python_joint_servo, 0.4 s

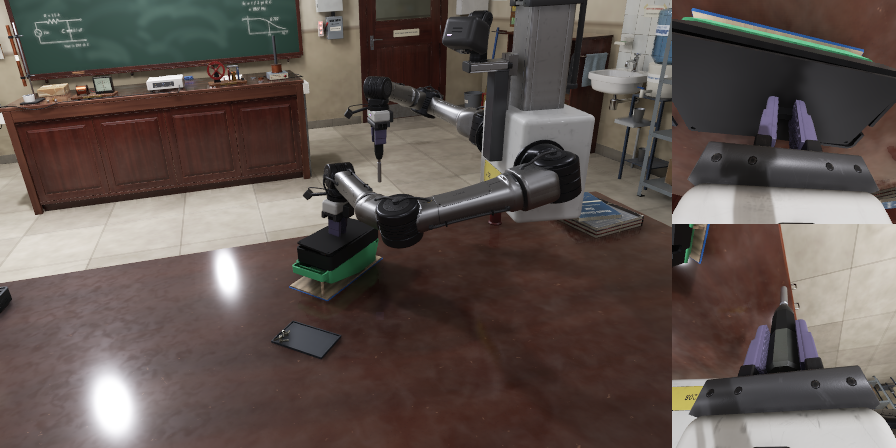R joints 98 77 -75 125 105 -108 43, 369 -371 324, 0 -1 -100, 14 -99 1, 29. L joints 78 7 -82 82 74 -91 34, 542 -59 141, 8 -4 -100, -63 -77 -2, 17. Torso joints 269. Base. Camera 592 1327 779, -3 -91 -41, -100 6 -6
right.servo_j([1.711, 1.337, -1.304, 2.190, 1.834, -1.882, 0.759])
right.gripper.move(0.029)
left.servo_j([1.362, 0.129, -1.432, 1.436, 1.300, -1.592, 0.595])
left.gripper.move(0.017)
torso.move(0.269)
base.move(0.000, 0.000, 0.000)

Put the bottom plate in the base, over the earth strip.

right.servo_j([1.706, 1.340, -1.307, 2.193, 1.827, -1.875, 0.756])
right.gripper.move(0.000)
left.servo_j([1.354, 0.137, -1.437, 1.446, 1.287, -1.580, 0.608])
left.gripper.move(0.000)
torso.move(0.273)
